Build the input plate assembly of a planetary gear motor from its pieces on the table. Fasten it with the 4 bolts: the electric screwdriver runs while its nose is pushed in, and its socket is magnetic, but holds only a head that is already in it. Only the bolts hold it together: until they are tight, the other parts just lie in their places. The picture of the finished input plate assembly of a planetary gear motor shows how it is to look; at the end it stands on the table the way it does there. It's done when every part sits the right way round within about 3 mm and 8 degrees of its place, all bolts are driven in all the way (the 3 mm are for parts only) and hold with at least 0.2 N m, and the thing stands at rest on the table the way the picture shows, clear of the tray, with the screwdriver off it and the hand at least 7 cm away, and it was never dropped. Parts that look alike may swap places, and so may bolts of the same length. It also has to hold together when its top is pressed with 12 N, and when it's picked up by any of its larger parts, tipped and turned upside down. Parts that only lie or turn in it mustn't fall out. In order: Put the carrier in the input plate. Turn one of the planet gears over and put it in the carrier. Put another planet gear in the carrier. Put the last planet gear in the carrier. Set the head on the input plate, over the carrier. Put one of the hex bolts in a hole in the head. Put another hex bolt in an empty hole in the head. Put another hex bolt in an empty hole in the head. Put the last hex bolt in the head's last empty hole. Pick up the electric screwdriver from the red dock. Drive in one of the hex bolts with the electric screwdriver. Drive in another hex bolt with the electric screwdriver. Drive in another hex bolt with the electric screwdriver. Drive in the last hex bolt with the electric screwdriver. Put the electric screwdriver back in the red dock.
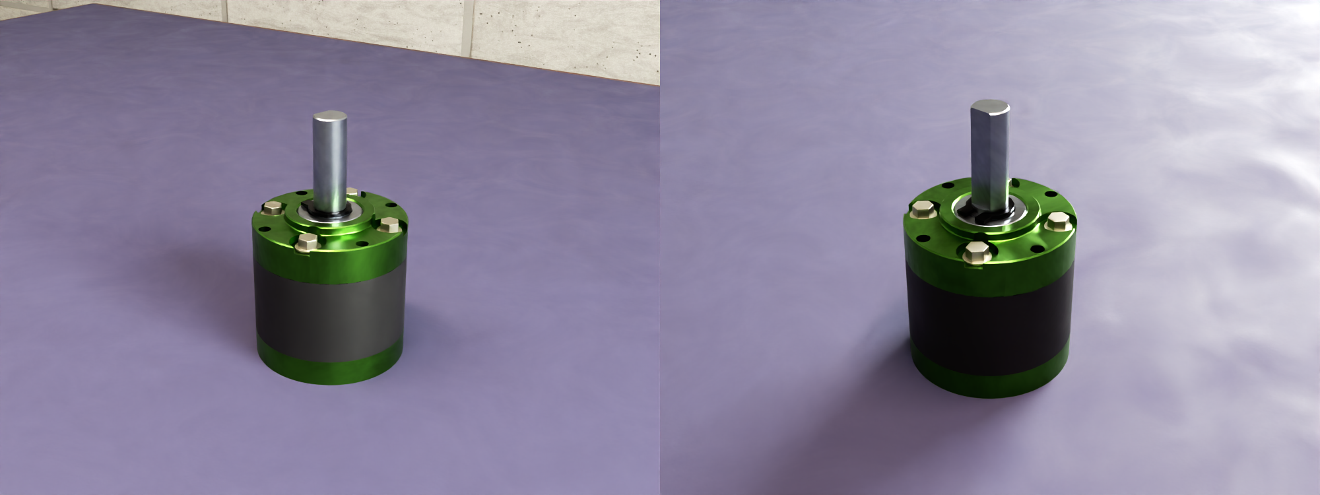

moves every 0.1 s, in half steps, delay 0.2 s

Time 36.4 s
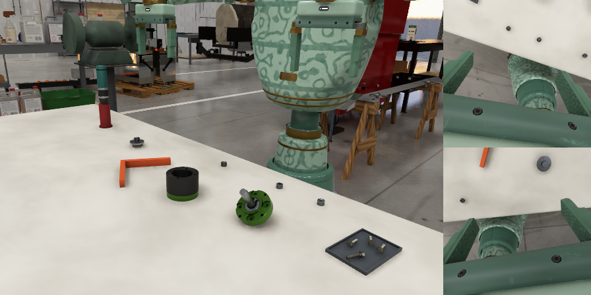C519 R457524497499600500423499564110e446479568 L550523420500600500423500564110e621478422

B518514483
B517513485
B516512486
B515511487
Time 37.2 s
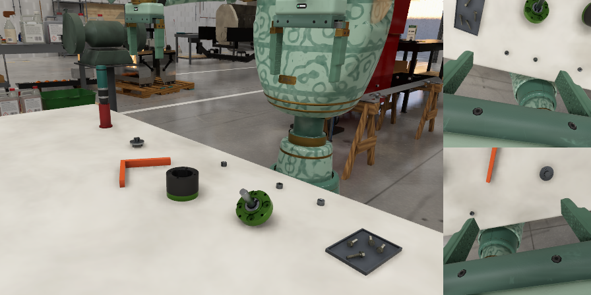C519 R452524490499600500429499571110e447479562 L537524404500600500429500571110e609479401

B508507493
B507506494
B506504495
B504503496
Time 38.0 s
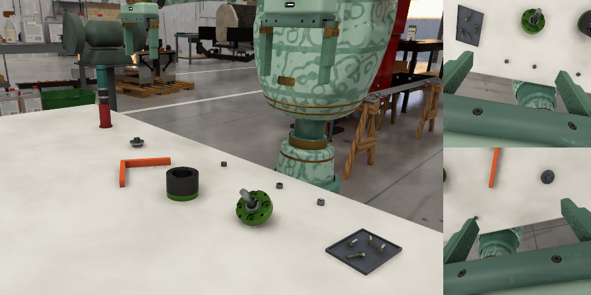C519 R450524488499600500432499573110e447479560 L533523399500600500431500573110e604478393

hold
hold
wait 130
R501500502500500500460
R498512505500506500460
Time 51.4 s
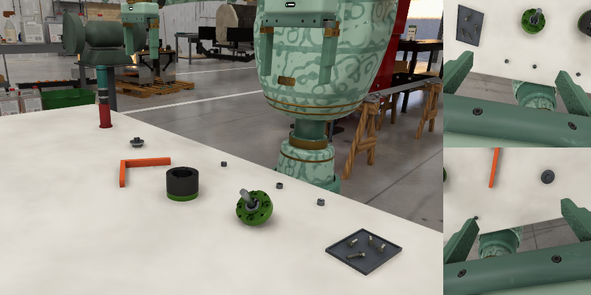C519 R450524488499600500432499573110e447479560 L533523399500600500431500573110e604479393

R494530513500514500460
R489554523500526500480
R483574531500536500500
R479588539500542500500
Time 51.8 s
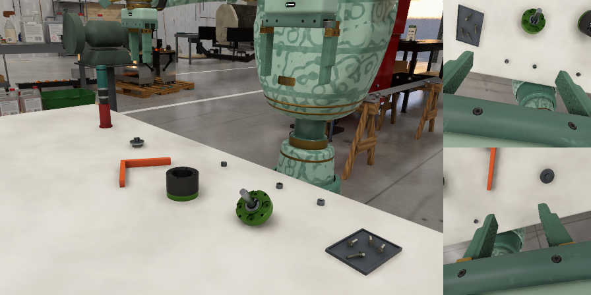C519 R448530490499600500440499580050e448482563 L533523399500600500431500573110e604478393

R477592544498546501500
R477592544498544501500
R478592541500540500500
R478592541501538502500
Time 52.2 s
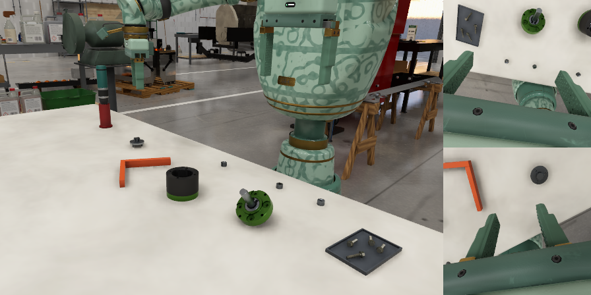C519 R443551499500600500469500595050e450490571 L533523400500600500431500573110e604479393

R476590540499540503500
R480586534498536501500
R486584528500530500500
R493566517500518500500
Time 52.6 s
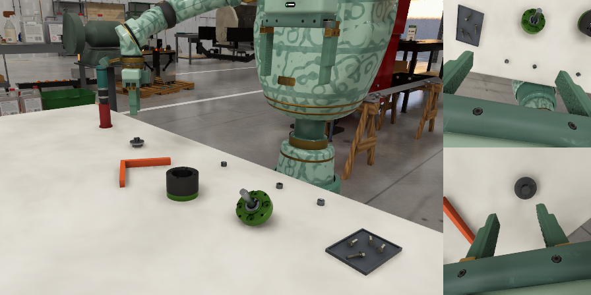C519 R438571507500600501498499600050e454497576 L533523400500600500431500573110e604479393

R498546505
R500524500499500503500
R501510502
hold
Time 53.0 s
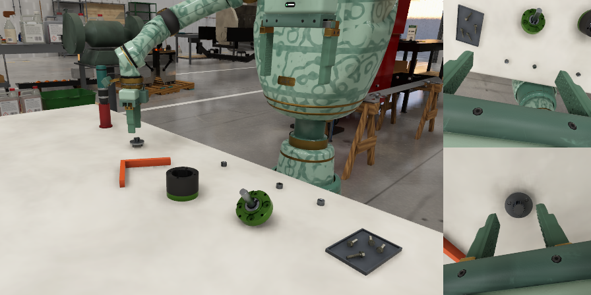C519 R437582509500600501506499600050e455501575 L533523399500600500431500573110e604479393

hold
R502498499
hold
hold
hold
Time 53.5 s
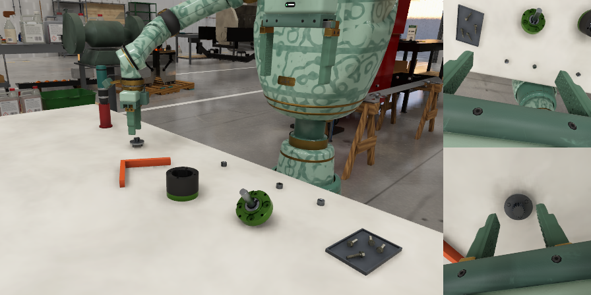C519 R437582510499600500506500600050e456501575 L533523399500600500431500573110e604478393

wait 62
R500502500500500500484
R504514501500504500500
R507524502499508498500
R505522502499506498500
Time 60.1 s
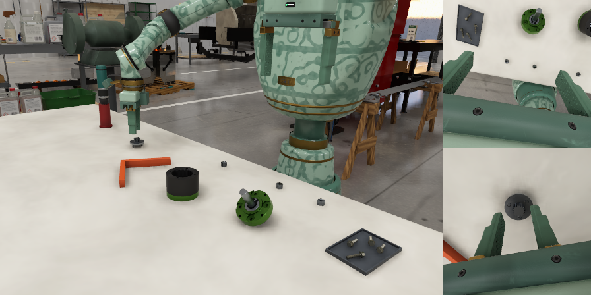C519 R438584510499600501507500600034e456502575 L533523399500600500431500573110e604478393

R503518501500504500500
R503514501
R503510501
R500506500
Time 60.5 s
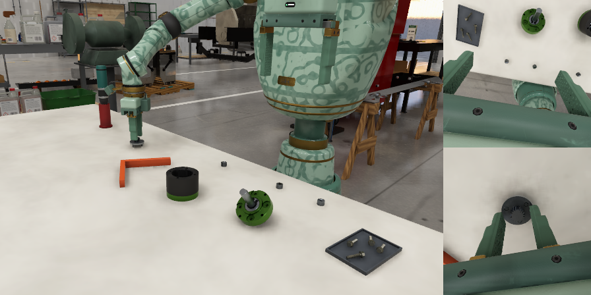C519 R438588510500600500510500599034e457504574 L533523399500600500431500573110e604479393

R500504500
hold
hold
R502500499500500500466
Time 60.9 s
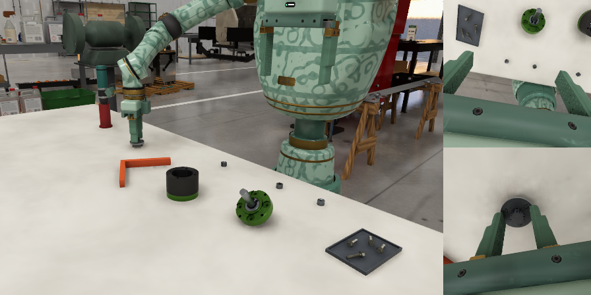C519 R438589510500600501510499599034e457505574 L533523399500600500431500573110e604479393

hold
R500500500
hold
hold
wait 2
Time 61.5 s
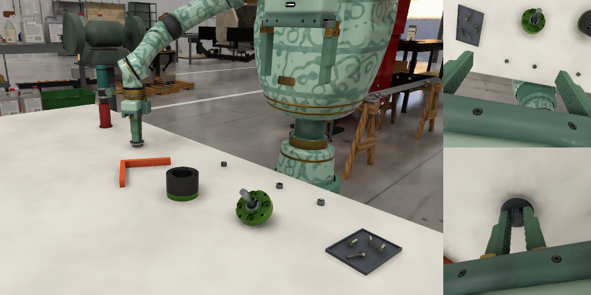C519 R438589510500600501510499599018e457505574 L533523400500600500431500573110e604479393

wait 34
R500494500
R502480499
R508464493500498500500
R519452476500492500500
R533448459500484500500
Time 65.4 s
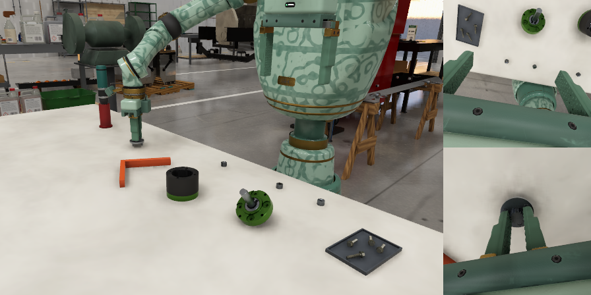C519 R439586510500600501510499599018e456503575 L533523399500600500431500573110e604479393

R548454441500476500500
R556462428500472500500
R561468424500472500500
R561470424502474499500
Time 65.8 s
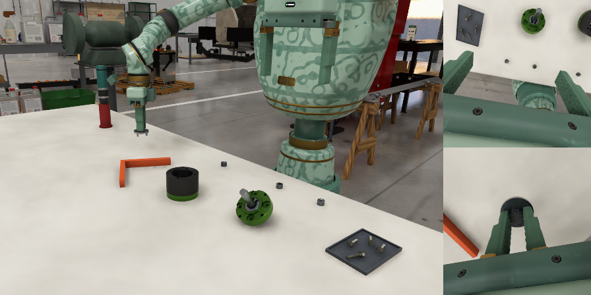C519 R447576499500600500496500600018e455502567 L533523400500600500431500573110e604478393

R563470424500474500500
R563468424499472498500
R561466426499472498500
R560466427500472500500
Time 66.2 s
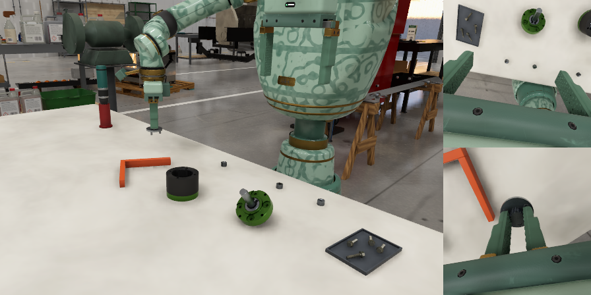C519 R460570482500600501476499597018e455503552 L533523399500600500431500573110e604478393

R555466426500474500500
R555468426500474500500
R560470427498472501500
R561470426498472501500
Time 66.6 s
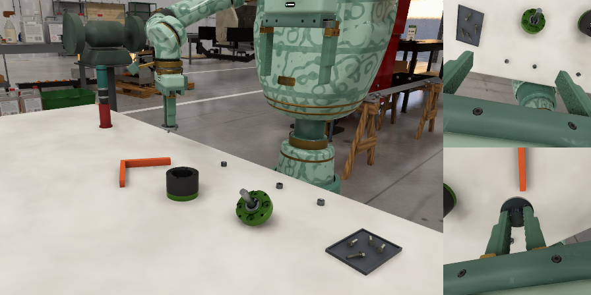C519 R473563466500600501456499590018e458501534 L533523399500600500431500573110e604478393

R559470425499472498500
R555474426500474500500
R553482433498476501500e547498433
R543490447498478501500
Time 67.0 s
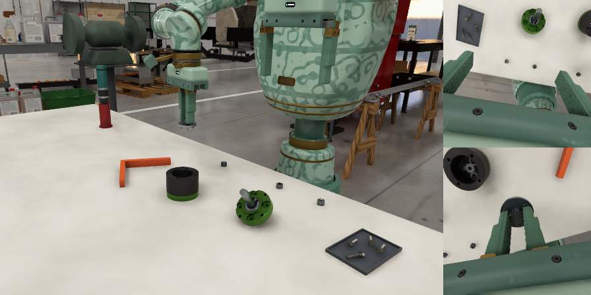C519 R486557450500600501438499578018e466499516 L533523399500600500431500573110e604478393

R526506470
R511514488
R503512497
R500504500
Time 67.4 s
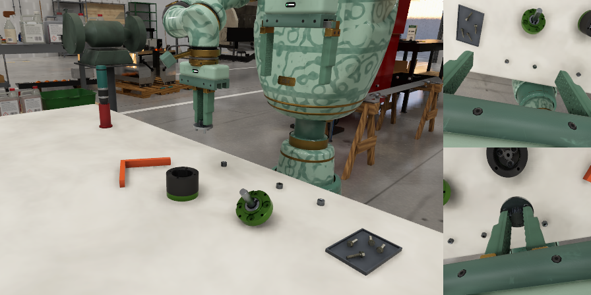C519 R494556440500600501429499570018e473500509 L533523399500600500431500573110e604478393

R501502502
hold
hold
hold
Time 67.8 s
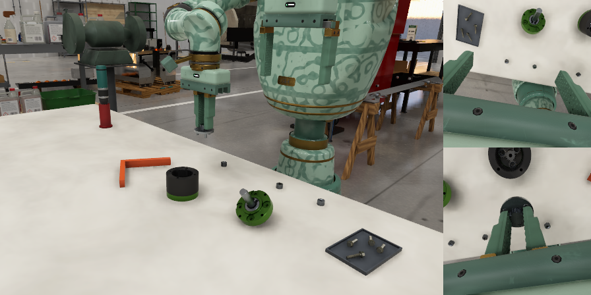C519 R494558439500600501429499570018e473500509 L533523399500600500431500573110e604478393

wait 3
B501500500
B505500500
B510500500
B515500500
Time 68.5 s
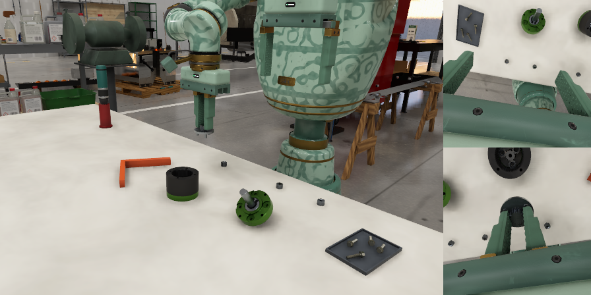C519 R494557439500600500429499570018e473500508 L532523399500600500431500573110e604478393

B519501500
B520501500
B520500500
B519500501
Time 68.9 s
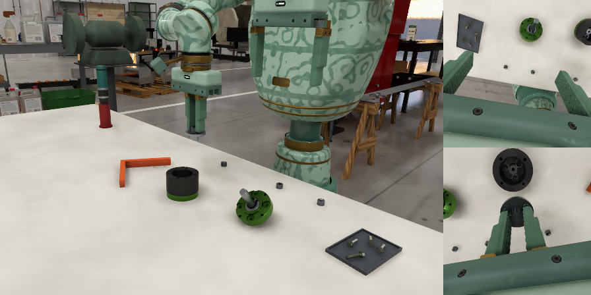C519 R488558433500600501429499570018e467500503 L527523393500600500431500573110e598479387

B516500501
B511500500
hold
hold
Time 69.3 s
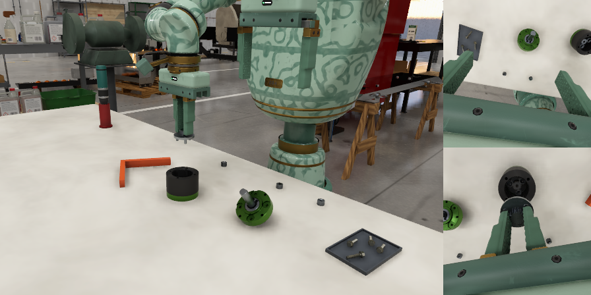C519 R483558428500600501429499570018e462500498 L522524388500600500431500573110e594479383

hold
hold
hold
hold
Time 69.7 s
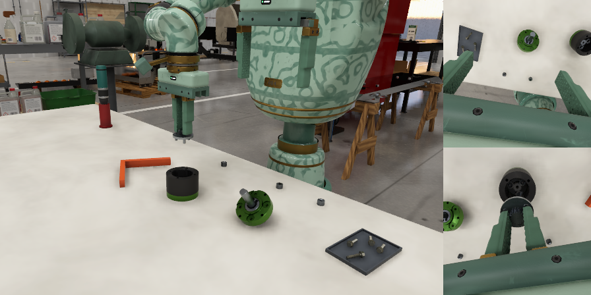C519 R483558429500600501429499570018e462500498 L522523389500600500431500573110e593478383

hold
hold
hold
hold
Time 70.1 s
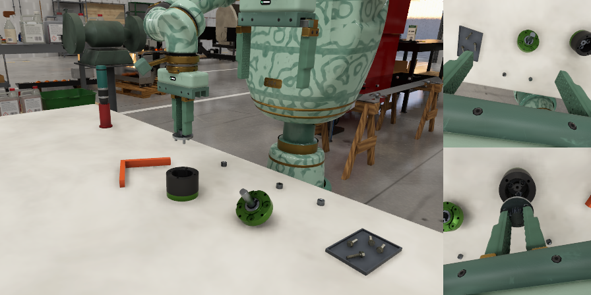C519 R483558429500600501429499570018e462500498 L522523389500600500431500573110e593478383

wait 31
R501502502
R501514502
R500530500
R500546500
R498556501
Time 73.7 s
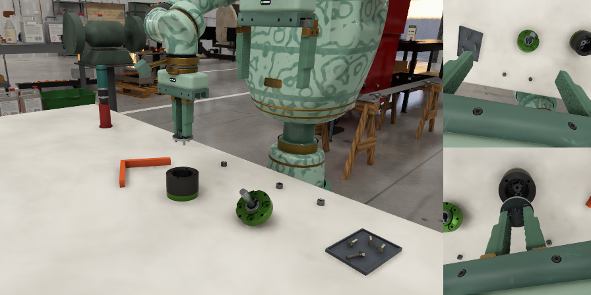C519 R483560429500600501429499570018e463502498 L522523389500600500431500573110e593478383

R498556501
R500552500
R500540500
R500526500
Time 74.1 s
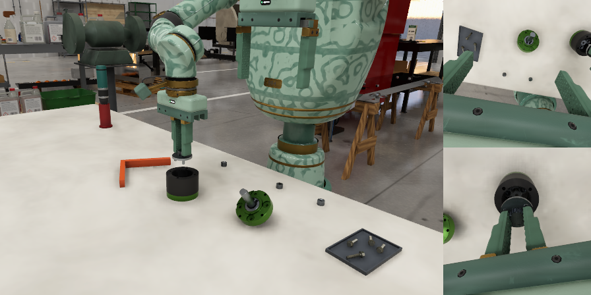C519 R483572429500600501429499570018e467508498 L522523389500600500431500573110e593478383

R501512502
R503506501
hold
hold
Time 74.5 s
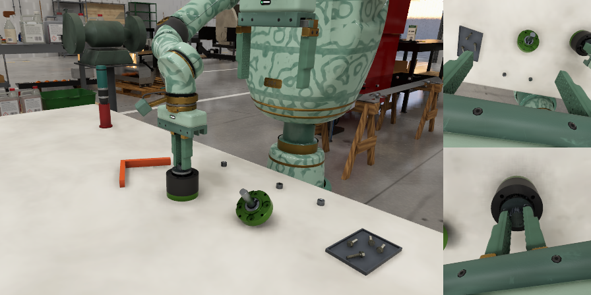C519 R483578429500600501429499570018e469510499 L522523389500600500431500573110e593478383

hold
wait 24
R501502502
R501506502
R501510502
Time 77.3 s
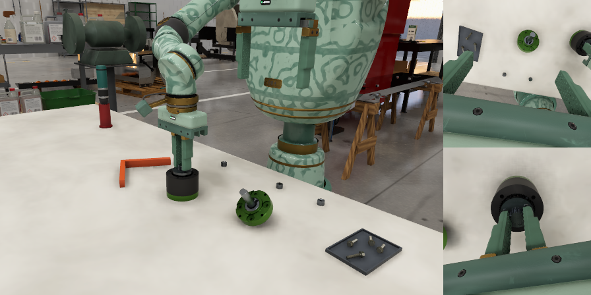C519 R483578429500600501429499570018e469510499 L522523389500600500431500573110e593478383

R501508502
R500508500
R500510500
R500510500
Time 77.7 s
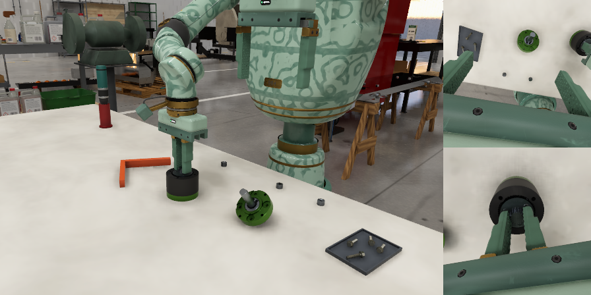C519 R483580429500600501429499570018e470511499 L522523389500600500431500573110e593478383

R501508502
R503506501
R501504502
R501502502
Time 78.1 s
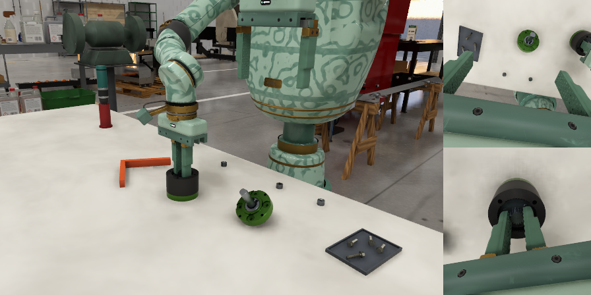C519 R483582429500600501429499570018e471511498 L522523389500600500431500573110e593478383

R501502502
R501504502
R501508502
R501512502
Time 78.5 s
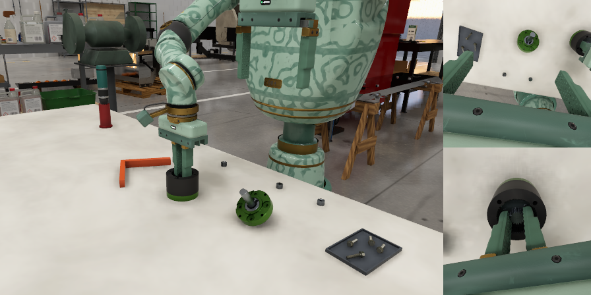C519 R483583429500600500429499570018e471512499 L522523389500600500431500573110e593478383

R501510502
R501506502500500500500
R501504502
hold
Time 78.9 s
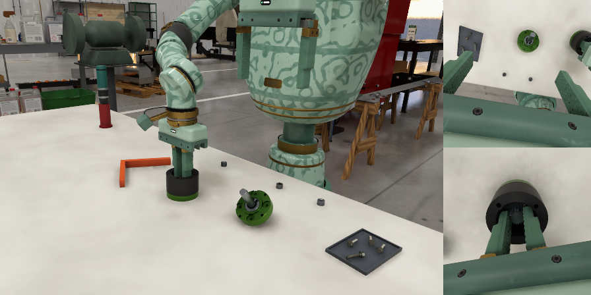C519 R483585429500600500429500570018e472512498 L522523389500600500431500573110e593478383

hold
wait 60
R501504502500500500514 L501500502500500500460
R501504502500500500504 L504510511500502500460
L508524523500506500460
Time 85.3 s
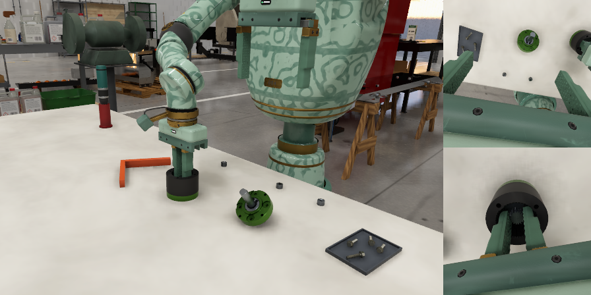C519 R483585429500600500429500570018e472512498 L522523389500600500431500573110e593479383

L513542538500510500467
R503498501 L519556555500512500500
R503486501 L522566564500514500500
R503470501 L523572568500514500500
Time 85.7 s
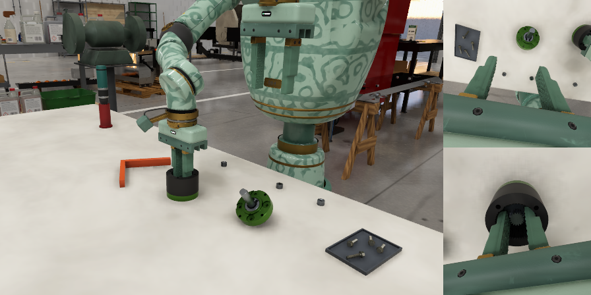C519 R483586429500600500429499570022e472513498 L524531395500600500435500576044e595484383

R501456502 L522572571500516500500
R497452503 L522570571500516500500
R480464511 L521570569501516502500
R458478521 L522570571501514502500e501556523
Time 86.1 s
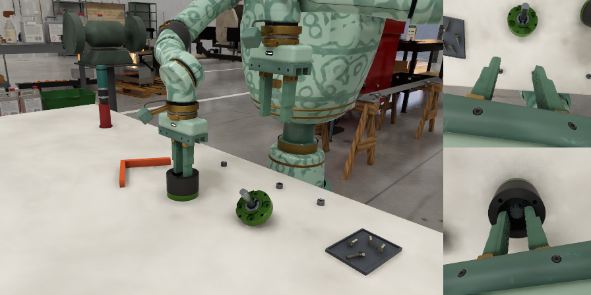C519 R483579429499600500429500570022e468510499 L529546410500600500445501583044e596493386

R434488531 L521570569500512500500
R418492539 L523570566500514500500
R409494542 L523570566500514500500
R407496542 L520570565500514500500
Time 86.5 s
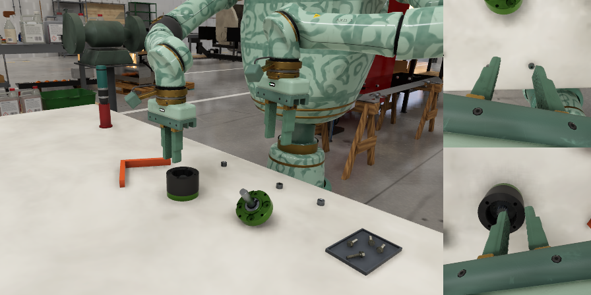C519 R472574434500600500429500570022e460508507 L533562425500600500454500589044e597505391

R409496548 L517570556500512500500
R412494551 L514570546500510500500
R413492549 L508556529
R419492540 L504538511501502502500
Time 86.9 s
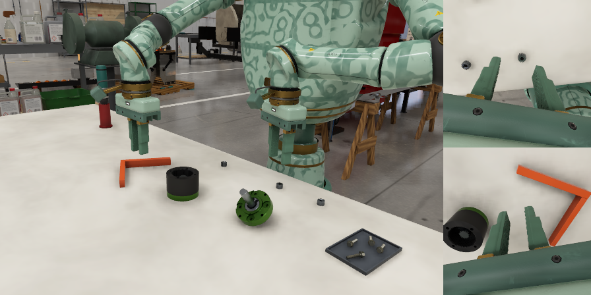C519 R451573444500600500429500570022e452506517 L537578438500600500463501593044e596516398

R438494528 L503520501
R460496518 L502508499
R480496511
L500500500
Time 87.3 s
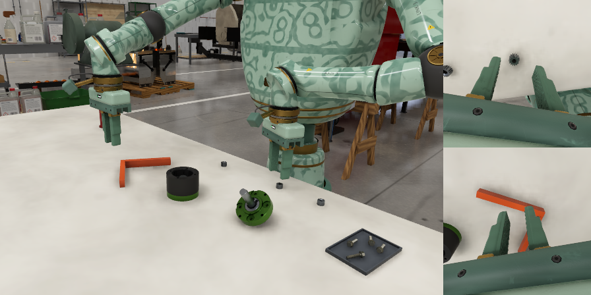C519 R436572452500600500429500570022e449504522 L538585440500600500465500594044e597518400

R501498502
L502500499
hold
hold
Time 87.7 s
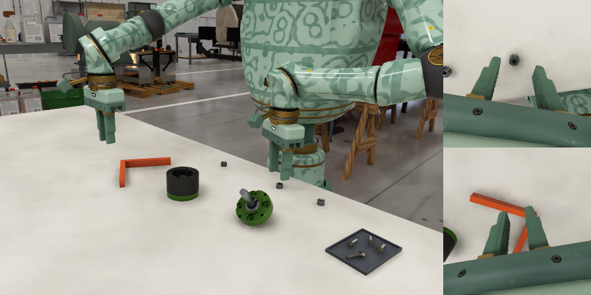C519 R434572453500600500429500570022e449504523 L538586440500600500465500594044e597518400

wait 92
L500504500500500500484
L502514499500498500500
L504520499500496500500
L504520499502496499500
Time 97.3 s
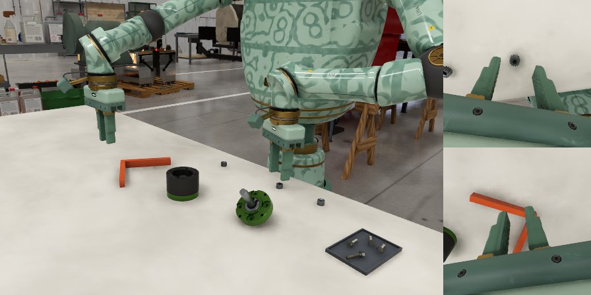C519 R434572453500600500429500570022e449504523 L538587440500600500464500593028e597519400

L501518497
L500512500500498500500
L501506502
hold
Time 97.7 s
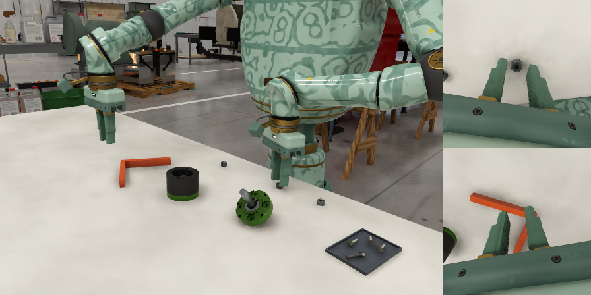C519 R434572453500600500429500570022e449504523 L539591440500600501462500593028e598520401

L502502499
hold
L502500499500500500472
hold
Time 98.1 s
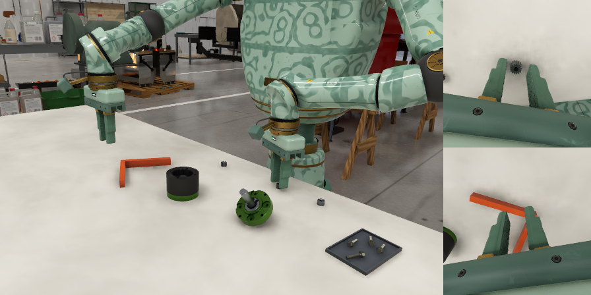C519 R434572453500600500429500570022e449504523 L539592440500600500462500592028e598520402

hold
hold
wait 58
R506494498499498498506 L500492500
R518488492496496495500 L499476498
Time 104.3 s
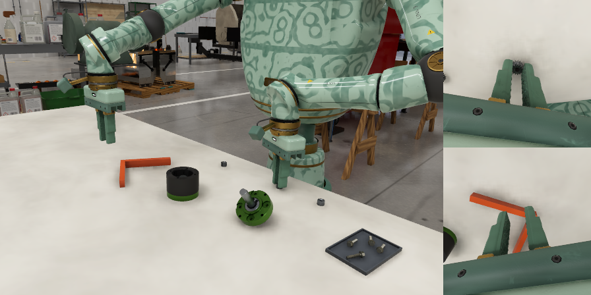C519 R434572453500600500429500570022e449504523 L539592440500600500462500592014e598520402

R537476483490494491500 L496464493498502501500
R559464474487490486500 L489462487497502503500
R573454467483486482500 L485464480488506508500
R581450464480484479500 L480468471475516519500
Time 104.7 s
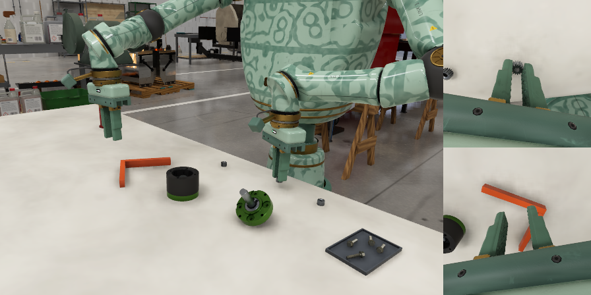C519 R442567449507600494426509566028e448504524 L538585438499600499463500593014e598518399

R584448463480484477500 L473472463465524529500
R584448463480482477500 L465472455460526533500
R584448461479482475500 L461472448457526536500
R583448463479482475500 L458470447457528536500
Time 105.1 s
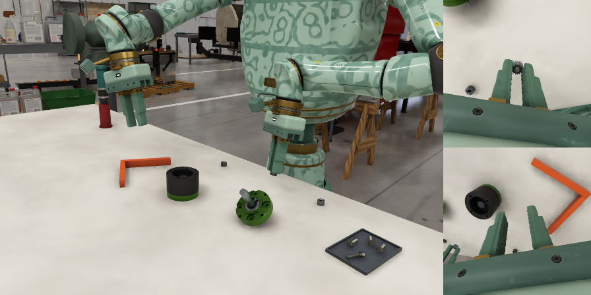C519 R460555441523595481421530553028e448504524 L531579430479595478476517596014e600516398

R581448464480484477500 L457466447457528536500
R578448467482486479500 L457462447455528536500
R579448466483486481500 L458462451455530536500e517480488
R582448468483486482500 L461462454455530536500
